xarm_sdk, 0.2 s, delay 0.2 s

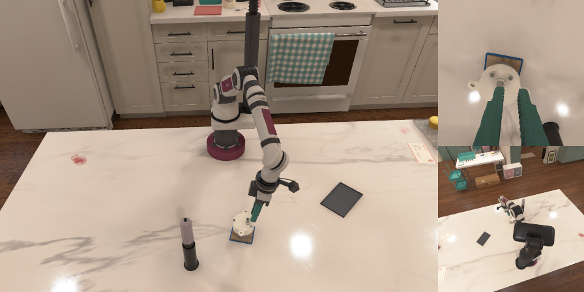R 477 67 127, -3 -19 -98, 99 -16 0, 16. Camera 1133 -48 964, -77 1 -64, 3 100 -2
arm.set_servo_cartesian([476.7, 66.5, 127.5, 179.8, 10.8, 80.5])
arm.set_gripper_position(171)

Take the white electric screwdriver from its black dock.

arm.set_servo_cartesian([481.4, 49.9, 133.6, 182.6, 18.1, 103.8])
arm.set_gripper_position(267)
